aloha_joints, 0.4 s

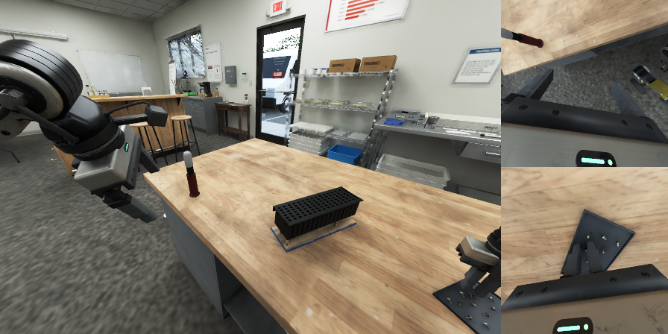R joints 73 60 -82 65 -94 82 29, 490 -457 25, -3 2 -100, -41 -91 -1, 13. L joints 98 77 -61 134 -83 102 -2, 347 281 289, 42 0 -91, -78 -51 -36, 108. Torso joints 335. Base. Camera 129 22 478, 87 22 -45, 24 -97 0
[1.717, 1.336, -1.056, 2.344, -1.452, 1.781, -0.028, 0.98, 1.280, 1.041, -1.439, 1.142, -1.637, 1.429, 0.515, 0.12, 0.335, 0.000, 0.000, 0.000]

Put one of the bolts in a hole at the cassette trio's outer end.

[1.717, 1.336, -1.056, 2.344, -1.452, 1.781, -0.028, 0.98, 1.262, 1.039, -1.442, 1.139, -1.638, 1.408, 0.518, 0.14, 0.335, 0.000, 0.000, 0.000]
